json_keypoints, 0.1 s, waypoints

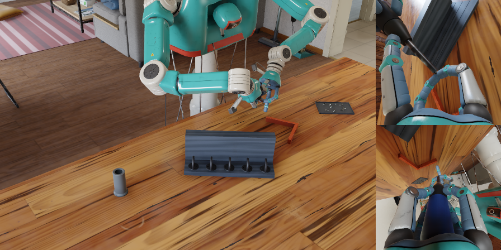R 435 -193 980, -26 75 -61, -59 38 72, 28, tips 0 -20 123, 20 0 123, 0 21 123, -21 0 122. L 401 -94 898, 27 -74 -62, -94 -35 1, 0, tips 0 6 111, 86 0 116, 0 -5 111, -86 0 116. Base. Camera 1240 -1269 1702, -62 57 -54, 68 73 0
{"right": {"points": [465.8, -283.4, 1053.0, 449.0, -202.3, 962.9, 420.7, -184.2, 997.3], "thumb": [0.0, -20.4, 123.0], "index": [20.1, 0.0, 122.6], "middle": [0.0, 21.1, 122.8], "ring": [-21.4, 0.0, 122.2]}, "left": {"points": [369.0, -4.7, 971.8, 391.7, -97.1, 898.0, 410.4, -90.2, 897.8], "thumb": [0.0, 6.0, 110.6], "index": [86.0, 0.0, 116.3], "middle": [0.0, -5.3, 110.7], "ring": [-86.2, 0.0, 116.4]}, "base": [0.0, 0.0, 0.000]}

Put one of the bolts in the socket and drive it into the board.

{"right": {"points": [464.8, -281.6, 1053.0, 441.4, -199.3, 967.2, 426.5, -183.8, 992.5], "thumb": [1.0, 11.5, 102.0], "index": [-22.9, -2.0, 83.5], "middle": [3.0, -19.9, 88.8], "ring": [18.6, -2.0, 88.2]}, "left": {"points": [368.7, -5.0, 972.3, 391.4, -97.3, 898.3, 410.1, -90.3, 898.1], "thumb": [0.0, 3.6, 108.5], "index": [85.8, 0.0, 116.6], "middle": [0.0, -2.4, 108.5], "ring": [-86.1, 0.0, 116.5]}, "base": [0.1, 0.0, 0.000]}
